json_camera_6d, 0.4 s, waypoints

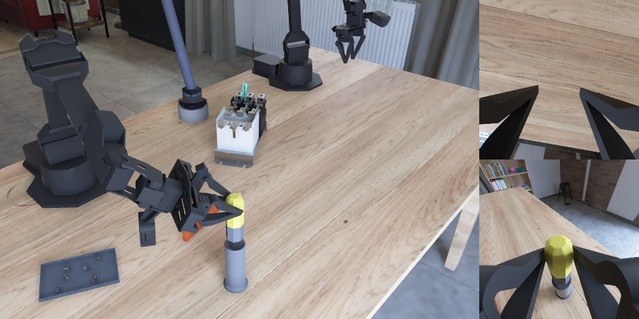R -11 81 747, 84 30 45, 24 53 -81, 30. L 346 -320 1367, 8 89 44, 59 -40 70, 52. Camera 664, -1 -84 -54
{"right": {"position": [-0.011, 0.081, 0.747], "rotation": [0.479, -0.793, -0.377, 0.243, 0.532, -0.811], "gripper": 0.030}, "left": {"position": [0.346, -0.320, 1.367], "rotation": [-0.802, -0.210, 0.560, 0.593, -0.398, 0.700], "gripper": 0.052}}

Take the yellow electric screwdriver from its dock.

{"right": {"position": [-0.011, 0.038, 0.722], "rotation": [0.473, -0.795, -0.379, 0.241, 0.531, -0.812], "gripper": 0.020}, "left": {"position": [0.305, -0.295, 1.303], "rotation": [-0.941, -0.187, 0.283, 0.324, -0.251, 0.912], "gripper": 0.052}}
